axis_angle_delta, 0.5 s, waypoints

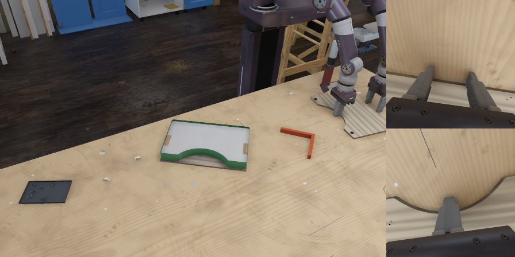R 524 -101 13, 0 -1 -100, -99 17 0, 0. L 556 82 16, 0 0 -100, 99 -17 0, 60. Base. Camera 1328 -1199 899, -70 36 -62, 46 89 -1

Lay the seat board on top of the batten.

right position: 0.0 0.0 0.2; rotation: 0.94 -0.07 -0.34 0.2; gripper: 0.0
left position: 0.0 0.0 -0.2; rotation: -0.94 0.18 -0.27 0.3
base: 0.0 0.0 0.0
